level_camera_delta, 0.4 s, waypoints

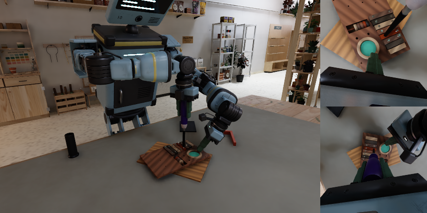R 94 276 723, 2 100 3, 79 0 -61, 34. L 162 429 693, -53 84 6, 12 1 99, 0. Base. Camera 472, -1 31 95, 100 3 0

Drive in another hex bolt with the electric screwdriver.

R501506499500500500486 L500509502501500499501 B500500500
